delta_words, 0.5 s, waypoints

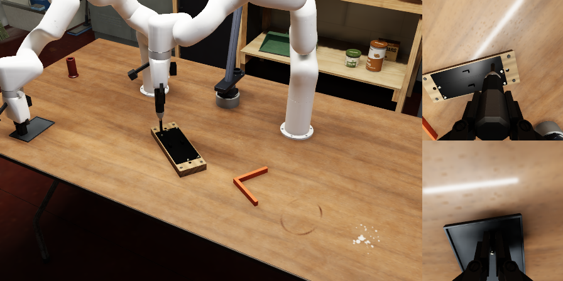R -722 1020 1497, -3 100 -4, -81 0 59, 7. L -181 847 1451, -6 100 -1, -18 0 98, 30. Camera 1049, 0 58 81, 100 0 0

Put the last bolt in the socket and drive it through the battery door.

R right 1 down 2 close 5 L up 1 close 30
